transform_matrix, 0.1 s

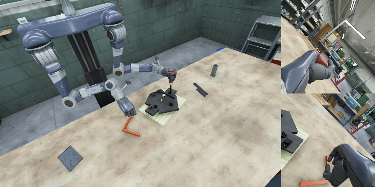R 381 80 125, 0 1 -100, 98 20 1, 1, tips 17 35 106, 18 59 108, 6 43 74, -10 41 66, -22 39 59. L 381 417 260, 81 -58 8, -56 -82 -14, 0, tips 36 -64 103, 20 -34 73, 6 -33 73, -9 -29 69, -20 -28 67. Base. Camera 941 -76 829, -67 30 -68, 50 86 -12
right matrix: -0.205 0.979 0.002 0.381 0.979 0.205 0.013 0.080 0.012 0.005 -1.000 0.125; gripper: 0.001; thumb: 0.017 0.035 0.106; index: 0.018 0.059 0.108; middle: 0.006 0.043 0.074; ring: -0.010 0.041 0.066; little: -0.022 0.039 0.059
left matrix: -0.144 -0.563 0.814 0.381 -0.065 -0.815 -0.575 0.417 0.987 -0.135 0.081 0.260; gripper: 0.000; thumb: 0.036 -0.064 0.103; index: 0.020 -0.034 0.073; middle: 0.006 -0.033 0.073; ring: -0.009 -0.029 0.069; little: -0.020 -0.028 0.067
base: 0.000 0.000 0.000

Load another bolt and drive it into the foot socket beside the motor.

right matrix: -0.049 0.999 0.001 0.380 0.999 0.049 0.002 0.028 0.002 0.001 -1.000 0.123; middle: 0.006 0.044 0.073; ring: -0.010 0.041 0.065; little: -0.021 0.039 0.059
left matrix: -0.156 -0.562 0.813 0.381 -0.049 -0.817 -0.574 0.418 0.987 -0.129 0.100 0.255; gripper: 0.001; thumb: 0.034 -0.074 0.097; index: 0.021 -0.042 0.054; middle: 0.005 -0.044 0.053; ring: -0.011 -0.042 0.049; little: -0.023 -0.038 0.047
